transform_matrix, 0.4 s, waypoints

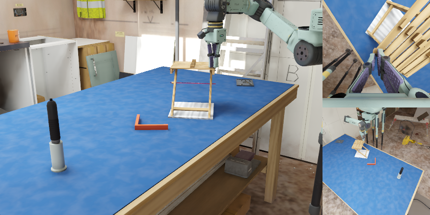R 566 207 227, -1 -2 -100, 91 -42 0, 5. Base. Camera -122 1554 529, 56 -77 -32, -81 -58 -1
matrix: 0.418 0.908 -0.012 0.566 0.908 -0.418 -0.021 0.207 -0.024 -0.002 -1.000 0.227; gripper: 0.005
base: 0.000 0.000 0.000

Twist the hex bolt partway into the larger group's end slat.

matrix: 0.909 0.416 -0.029 0.563 0.416 -0.909 -0.012 0.210 -0.032 -0.002 -0.999 0.225; gripper: 0.000
